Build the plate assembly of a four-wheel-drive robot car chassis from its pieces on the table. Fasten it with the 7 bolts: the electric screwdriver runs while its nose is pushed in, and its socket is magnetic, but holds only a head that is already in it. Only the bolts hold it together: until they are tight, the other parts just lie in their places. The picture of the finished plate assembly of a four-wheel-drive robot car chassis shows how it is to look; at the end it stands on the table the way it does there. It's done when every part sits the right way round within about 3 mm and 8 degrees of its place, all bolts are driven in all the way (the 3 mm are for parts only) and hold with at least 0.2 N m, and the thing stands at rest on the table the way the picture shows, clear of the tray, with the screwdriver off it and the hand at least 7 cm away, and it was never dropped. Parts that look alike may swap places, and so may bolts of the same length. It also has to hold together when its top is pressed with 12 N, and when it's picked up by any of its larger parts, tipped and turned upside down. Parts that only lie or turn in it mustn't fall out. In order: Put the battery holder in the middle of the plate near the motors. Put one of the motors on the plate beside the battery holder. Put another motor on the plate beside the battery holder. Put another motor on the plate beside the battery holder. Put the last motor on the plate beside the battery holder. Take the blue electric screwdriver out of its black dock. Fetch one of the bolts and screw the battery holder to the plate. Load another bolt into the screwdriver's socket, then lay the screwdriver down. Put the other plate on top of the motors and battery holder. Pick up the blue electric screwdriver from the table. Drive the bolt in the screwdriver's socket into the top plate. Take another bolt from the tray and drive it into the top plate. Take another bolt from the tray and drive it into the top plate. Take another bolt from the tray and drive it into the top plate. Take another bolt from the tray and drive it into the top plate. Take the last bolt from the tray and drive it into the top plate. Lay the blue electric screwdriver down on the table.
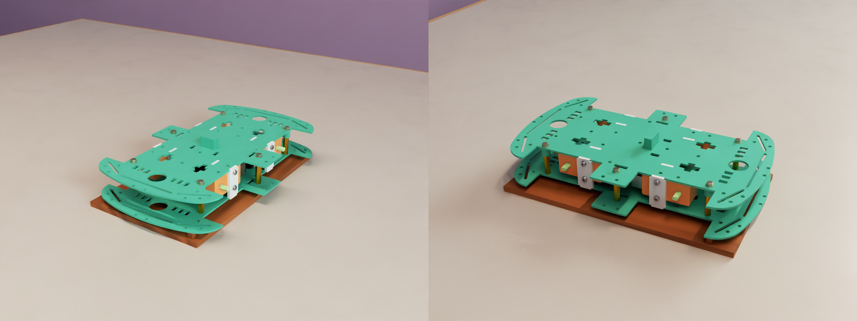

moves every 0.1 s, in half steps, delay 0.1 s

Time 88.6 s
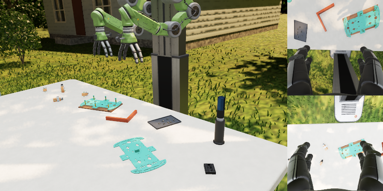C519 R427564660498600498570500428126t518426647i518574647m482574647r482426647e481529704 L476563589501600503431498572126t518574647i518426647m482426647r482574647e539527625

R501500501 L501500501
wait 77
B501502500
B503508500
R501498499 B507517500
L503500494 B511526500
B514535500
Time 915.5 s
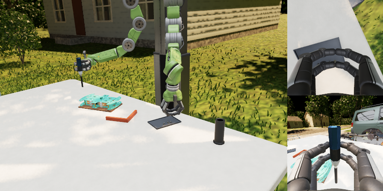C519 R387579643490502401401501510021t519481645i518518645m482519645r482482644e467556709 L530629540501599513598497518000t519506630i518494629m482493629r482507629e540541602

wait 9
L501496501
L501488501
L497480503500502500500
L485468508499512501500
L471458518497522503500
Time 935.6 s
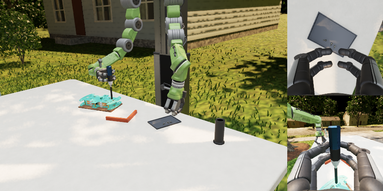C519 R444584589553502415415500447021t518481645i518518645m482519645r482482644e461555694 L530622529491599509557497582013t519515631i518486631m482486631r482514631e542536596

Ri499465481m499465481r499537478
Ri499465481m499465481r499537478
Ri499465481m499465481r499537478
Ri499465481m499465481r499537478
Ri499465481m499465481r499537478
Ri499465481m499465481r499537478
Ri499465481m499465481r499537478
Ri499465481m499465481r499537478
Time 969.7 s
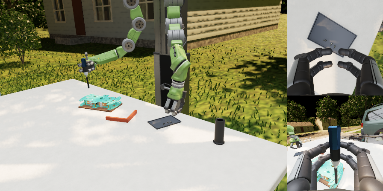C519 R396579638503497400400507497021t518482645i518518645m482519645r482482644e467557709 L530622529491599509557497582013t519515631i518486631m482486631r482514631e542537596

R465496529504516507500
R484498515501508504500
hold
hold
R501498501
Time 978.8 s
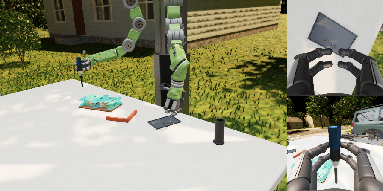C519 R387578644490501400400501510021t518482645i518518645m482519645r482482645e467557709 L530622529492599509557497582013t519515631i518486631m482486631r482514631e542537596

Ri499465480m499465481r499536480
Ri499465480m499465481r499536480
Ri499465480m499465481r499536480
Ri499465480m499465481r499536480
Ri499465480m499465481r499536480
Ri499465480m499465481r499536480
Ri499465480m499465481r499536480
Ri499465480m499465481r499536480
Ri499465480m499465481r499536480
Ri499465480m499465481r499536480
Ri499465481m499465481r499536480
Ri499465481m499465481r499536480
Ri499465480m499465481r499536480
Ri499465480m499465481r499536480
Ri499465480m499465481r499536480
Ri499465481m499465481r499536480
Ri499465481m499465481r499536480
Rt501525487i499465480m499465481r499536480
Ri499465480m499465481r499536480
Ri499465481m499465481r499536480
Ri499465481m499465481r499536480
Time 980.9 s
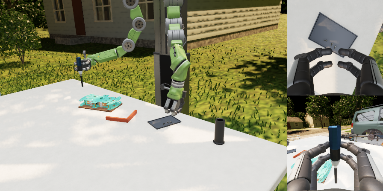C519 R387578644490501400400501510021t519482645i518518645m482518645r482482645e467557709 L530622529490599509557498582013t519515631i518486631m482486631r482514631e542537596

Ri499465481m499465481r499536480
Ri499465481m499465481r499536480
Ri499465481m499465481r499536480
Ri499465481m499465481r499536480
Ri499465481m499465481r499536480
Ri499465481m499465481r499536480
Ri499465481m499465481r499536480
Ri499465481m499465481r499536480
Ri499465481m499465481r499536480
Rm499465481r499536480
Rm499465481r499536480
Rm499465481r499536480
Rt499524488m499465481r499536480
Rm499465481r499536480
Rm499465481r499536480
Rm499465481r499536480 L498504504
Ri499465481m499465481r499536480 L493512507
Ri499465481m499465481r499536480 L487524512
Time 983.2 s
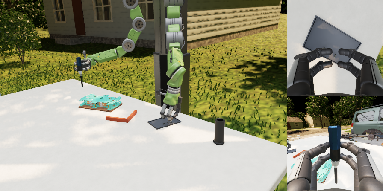C519 R387578644490501400400501510021t518482645i518518645m482519645r482482645e467557709 L525631532491599510557497582013t519515631i518486631m482486631r482514631e540540596

Ri499465481m499465481r499536480 L500520506
Ri499465481m499465481r499536480 L500514506
Ri499465481m499465481r499536480 L500508503
Ri499465481m499465481r499536480 L501508504
Ri499465481m499465481r499536480 L501508504500500500500m500498501r500501501
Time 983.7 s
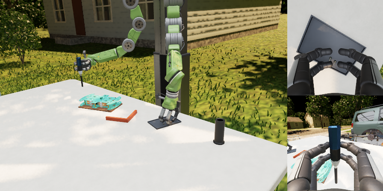C519 R387578644490501400400501510021t518482645i518518645m482519645r482482645e467557709 L524636533491599509557497582013t519515631i518486631m482487630r482514630e540541596

Ri499465481m499465481r499536480
Ri499465481m499465481r499536480 Lt500498500i500501500m500499501
Ri499465481m499465481r499536480 Lt500496499i500504499m500502500r500498500
Ri499465481m499465481r499536480 Lt500495497i500507496m500505498r500494498
Ri499465481m499465481r499536480 Lt500495497i500508496m500507497r500493497
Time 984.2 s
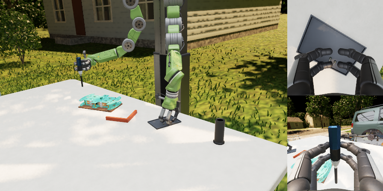C519 R387579644490500400400501510021t518482645i518518645m482519645r482482645e467557709 L524636533492599509557498582010t519513630i518487630m482487629r482514629e540541596

Ri499465481m499465481r499536480 Lt500501501i500498501m500500502r500501502
Ri499465481m499465481r499536480 Li500496503
Ri499465481m499465481r499536480 Li500497503m500497503r500503503
Ri499465481m499465481r499536480 Lt500499499i500503499m500501500r500498500
Ri499465481m499465481r499536480 Lt500496498i500507497m500504498r500495498
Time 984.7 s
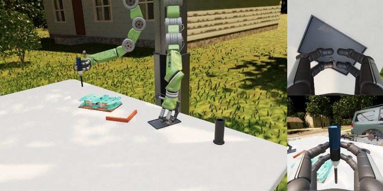C519 R387578644490500400400501510021t518482645i518518645m482519645r482482645e467557709 L524636533491599508557498582007t519512630i518489630m482489629r482510629e540541596

Ri499465481m499465481r499536480 Lt500495497i500508496m500506497r500493497
Ri499465481m499465481r499536480 Lt500496498m500506497
Ri499465481m499465481r499536480 Lt500497499i500504499m500506499
Ri499465481m499465481r499536480 Lt500498500i500502500m500504500r500498500
Ri499465481m499465481r499536480 L504506507t500498499i500503499m500505499r500497499
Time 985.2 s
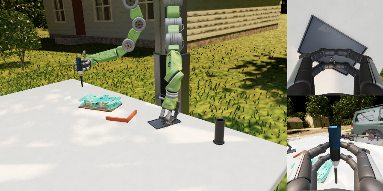C519 R387579644490501400400501510021t518482645i518518645m482519645r482482645e467557709 L524636533491599508557498582000t519508628i518495628m482491628r482505627e540541596

Ri499465481m499465481r499536480 Lt500497499i500504498
Ri499465481m499465481r499536480 Lt500496499i500505498m500506498r500495498
Ri499465481m499465481r499536480
Ri499465481m499465481r499536480
Ri499465481m499465481r499536480
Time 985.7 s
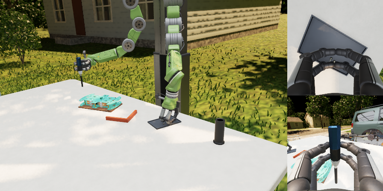C519 R387578644490501400400501510021t518482645i518518645m482519645r482482645e467557709 L524636533491599508557498582000t519507629i518495629m482491629r482505629e540541596

Ri499465481m499465481r499536480
Ri499465481m499465481r499536480
Ri499465481m499465481r499536480
Ri499465481m499465481r499536480 L503502506t500497498i500504498r500496498
Ri499465481m499465481r499536480 L501494504t500498498m500505498r500497498
Ri499465481m499465481r499536480 L503490503
Ri499465481m499465481r499536480 L501486501t500498499i500503498m500504498r500497498
Ri499465481m499465481r499536480 L501486501
Ri499465481m499465481r499536480 L501484501
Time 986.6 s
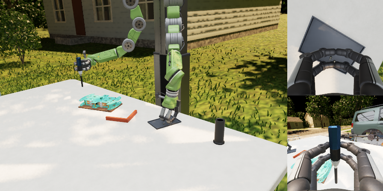C519 R387578644490501400400501510021t518482645i518518645m482519645r482482645e467557709 L524635533491599509557497582000t519507629i518495629m482492629r482506629e540541597

Ri499465481m499465481r499536480 L501480501i500503499m500504499
Ri499465481m499465481r499536480 L500476500
Ri499465481m499465481r499536480 L500478503
Ri499465481m499465481r499536480 L501478501r500497498
Ri499465481m499465481r499536480 L501484501m500503498
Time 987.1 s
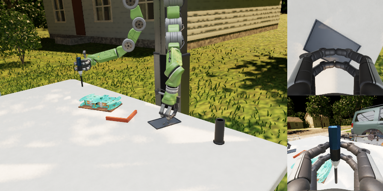C519 R387578644490501400400501510021t518482645i518518645m482519645r482482645e467557709 L524630533491599509557497582000t519507630i518495629m482492629r482506629e540540598

Ri499465481m499465481r499536480
Ri499465481m499465481r499536480
Ri499465481m499465481r499536480
Ri499465481m499465481r499536480
Ri499465481m499465481r499536480
Ri499465481m499465481r499536480
Ri499465481m499465481r499536480
Ri498465481m498465481r499536480
Ri498465481m498465481r499536480
Ri498465481m498465481r498536480
Ri498465481m498465481r498536480
Ri498465481m498465481r498536480
Ri498465481m498465481r498536480
Ri498465481m498465481r498536480
Ri498465481m498465481r498536480
Ri498465481m498465481r498536480
Ri498465481m498465481r498536480
Ri498465481m498465481r498536480
Ri498465481m498465481r498536480
Ri498465481m498465481r498536480
Ri498465481m498465481r498536480
Ri498465481m498465481r498536480
Ri498465481m498465481r498536480
Ri498465481m498465481r498536480
Ri498465481m498465481r498536480
Ri498465481m498465481r498536480
Ri498465481m498465481r498536480
Ri498465481m498465481r498536480
Ri498465481m498465481r498536480
Ri498465481m498465481r498536480
Ri498465481m498465481r498536480
Ri498465481m498465481r498536480
Ri498465481m498465481r498536480
Ri498465481m498465481r498536480
Ri498465481m498465481r498536480
Ri498465481m498465481r498536480
Ri498465481m498465481r498536480
Ri498465481m498465481r498536480
Ri498465481m498465481r498536480
Rt501525488i498465481m498465481r498536480
Ri498465481m498465481r498536480
Ri498465481m498465481r498536480
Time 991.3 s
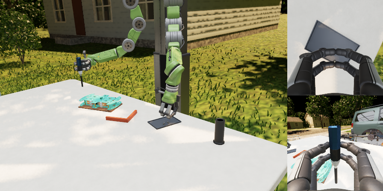C519 R387578644490501400400501510021t519482645i518518645m482518645r482482645e467557709 L524628533491599509557497582000t519507630i518495629m482492629r482506629e540539598

Ri498465481m498465481r498536480
Ri498465481m498465481r498536480
Ri498465481m498465481r498536480
Ri498465481m498465481r498536480
Ri498465481m498465481r498536480 L501490501
Ri498465481m498465481r498536480 L500480503499502501500
Ri498465481m498465481r498536480 L493468507497510500500
Ri498465481m498465481r498536480 L484460515497522500500
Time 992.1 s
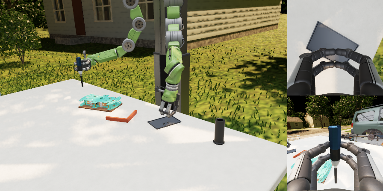C519 R387578644490501400400501510021t519482645i518519645m482518645r482482645e467557709 L524626533491599509558498581000t519507630i518495629m482492629r482506629e540539599

Ri498465481m498465481r498536480 L468458527494538500500
Ri498465481m498465481r498536480 L456462538493552501500
Ri498465481m498465481r498536480 L446466544492562500500
Ri498465481m498465481r498536480 L444468545492566500500
Ri498465481m498465481r498536480 L443472547493566501500
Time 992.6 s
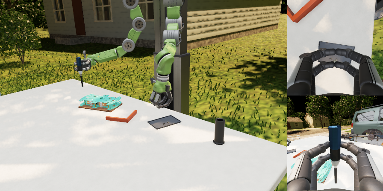C519 R387578644490501400400501510021t519482645i518519645m482518645r482482645e467557709 L514616541495600505586502551000t519507630i518495629m482492629r482506629e537538608

Ri498465481m498465481r498536480 L443476544494566500500
Ri498465481m498465481r498536480 L443480544494566500500
Ri498465481m498465481r498536480 L444484545494566500500
Ri498465481m498465481r498536480 L443486547496566498500
Ri498465481m498465481r498536480 L441486545496566498500
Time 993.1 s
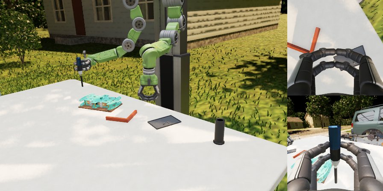C519 R387578644490501400400501510021t519482645i518519645m482518645r482482645e467557709 L499611552498600501600502495000t519507630i518495629m482492629r482506629e535538617

Ri498465481m498465481r499536480 L443486544496564498500
Rt500525487i498465481m498465481r499536479 L443490544496564498500
Ri499465481m499465481r499536479 L444492543497566497500
Ri499465481m499465481r499536480 L446494544499566499500
Ri499465481m499465481r499536480 L446496544499566499500
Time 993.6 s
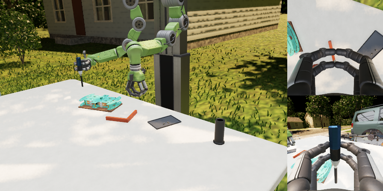C519 R387578644490501400400501510021t519482645i518519645m482518645r482482644e467557709 L484608562501600498580498440000t519507630i518495629m482492629r482506629e531539621

Ri499465481m499465481r499536480 L446500544499566496500
Ri499465481m499465481r499536480 L444502545499566496500
Ri499465481m499465481r499536480 L443504547500564497500
Ri499465481m499465481r499536480 L443508547500564497500
Ri499465481m499465481r499536480 L444512545502566496500
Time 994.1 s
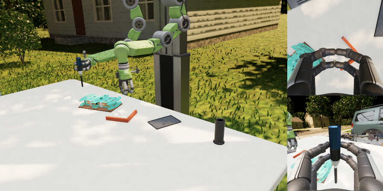C519 R387579644490501400400501510021t519482645i518519645m482518645r482482645e467557709 L469609573503600496533495406000t519507630i518495629m482492629r482506629e526540622

Ri499465481m499465481r499536480 L444514545502566496500
Ri499465481m499465481r499536480 L445514547502564496500
Ri499465481m499465481r499536480 L448514544502562496500
Ri499465481m499465481r499536480 L453512540502558496500
Ri499465481m499465481r499536480 L464510532502546496500
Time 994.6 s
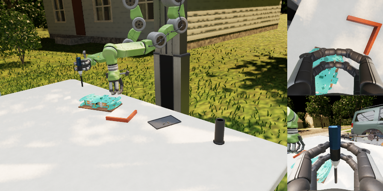C519 R387579644490501400400501510021t519482645i518519645m482518645r482482645e467557709 L454613584505600495476496403000t519507630i518495629m482492629r482506629e517541622

Ri499465481m499465481r499536480 L478506523501532499500
Ri499465481m499465481r499536480 L491502511500516500500
Ri499465481m499465481r499536480
Ri499465481m499465481r499536480
Ri499465481m499465481r499536480
